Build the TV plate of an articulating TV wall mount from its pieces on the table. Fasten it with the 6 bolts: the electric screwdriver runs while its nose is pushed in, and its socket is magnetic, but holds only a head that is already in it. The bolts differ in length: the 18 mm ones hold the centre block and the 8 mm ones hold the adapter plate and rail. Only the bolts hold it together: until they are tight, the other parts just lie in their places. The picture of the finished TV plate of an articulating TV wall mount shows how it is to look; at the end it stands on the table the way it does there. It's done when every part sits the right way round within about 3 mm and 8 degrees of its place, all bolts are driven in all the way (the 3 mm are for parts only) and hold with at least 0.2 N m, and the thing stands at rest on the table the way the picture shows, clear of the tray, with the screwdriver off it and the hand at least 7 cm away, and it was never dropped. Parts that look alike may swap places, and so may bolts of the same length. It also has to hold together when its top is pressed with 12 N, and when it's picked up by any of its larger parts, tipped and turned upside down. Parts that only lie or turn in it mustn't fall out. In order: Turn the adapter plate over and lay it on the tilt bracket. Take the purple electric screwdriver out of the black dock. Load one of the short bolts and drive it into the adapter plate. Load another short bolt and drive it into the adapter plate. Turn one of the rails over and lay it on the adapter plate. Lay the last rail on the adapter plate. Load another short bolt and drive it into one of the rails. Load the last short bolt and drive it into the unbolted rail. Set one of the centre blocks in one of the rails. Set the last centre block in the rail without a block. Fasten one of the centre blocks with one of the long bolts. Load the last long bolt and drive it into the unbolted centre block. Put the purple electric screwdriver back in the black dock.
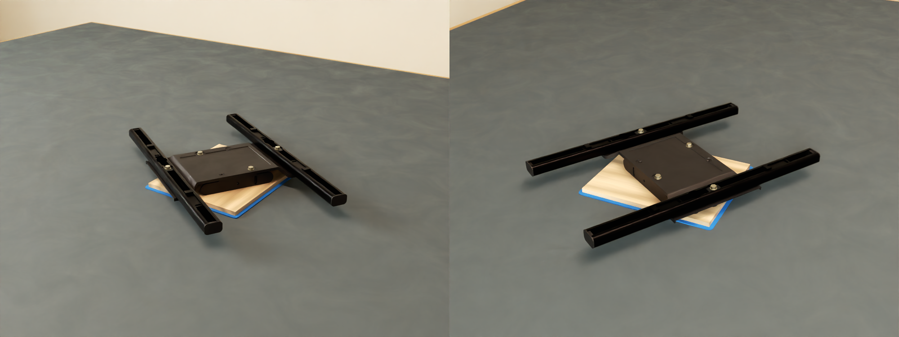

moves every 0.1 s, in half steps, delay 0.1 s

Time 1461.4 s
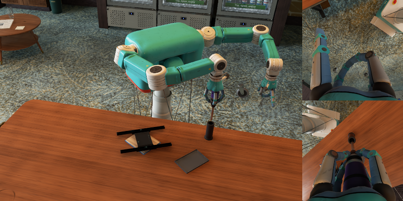C535 R585728567504600498491498400024t500484622i518500622m500521622r482500622e512686554 L671756615500600500402500478000t500503610i583500619m500496610r424500622e669690686

Rt499522485i465507470m497459461r536506472
Rt499522486i465507470m497459461r536506472
Rt499522486i465507470m497459461r536506472
Rt499522486i465507470m497459461r536506472
Rt499522485i465507470m497459461r536506472
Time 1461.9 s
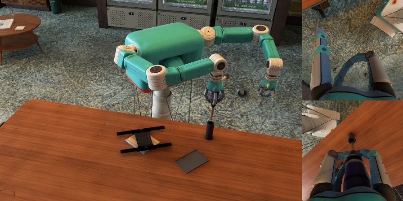C535 R585728567504600498491498400024t500484622i518500622m500521622r482500622e512686554 L671756615500600500402500478000t500503610i583500619m500496610r424500622e669690686

Rt499522485i465507470m497459461r536506472
Rt499522486i465507470m497459461r536506472
Rt499522486i465507470m497459461r536506472
R498498503t499522486i465507470m497459461r536506472
R500514504t499522486i465507470m497459461r536506473
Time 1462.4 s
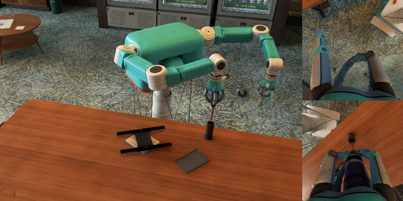C535 R585728567504600498491498400024t500484622i518500622m500521622r482500622e512686554 L671756615500600500402500478000t500503610i583500619m500496610r424500622e669690686

R502530504t499522486i465507470m497459461r536506473
R502542504t499522485i465507470m497459461r536506472
R499548502500498500500t499522486i465507470m497459461r536506472
R498550503t499522486i465507470m497459461r536506472
R498550503500500500500t499522486i465507470m497459461r536506473
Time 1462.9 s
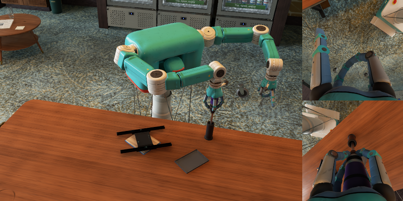C535 R585739567504600498492499400024t500484622i518500622m500521622r482500622e512692554 L671756615500600500402500478000t500503610i583500619m500496610r424500622e669690686

R498550503t499522486i465507470m497459461r536506473
R499548502t499522485i465507470m497459461r536506472
R499542502t499522485i465507470m497459461r536506472
R497532501t499522486i465507470m497459461r536506472
R497516501t499522486i465507470m497459461r536506473
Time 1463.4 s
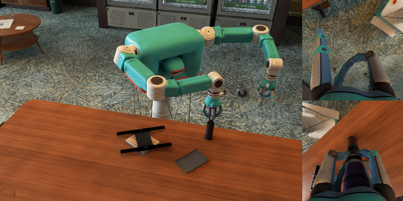C535 R585753567504600498492499400024t500484622i518500622m500521622r482500622e512700554 L671756615500600500402500478000t500503610i583500619m500496610r424500622e669690686

R499502502t499522486i465507470m497459461r536506473
Rt499522485i465507470m497459461r536506472
Rt499522485i465507470m497459461r536506472
Rt499522486i465507470m497459461r536506473
Rt499522486i465507470m497459461r536506473
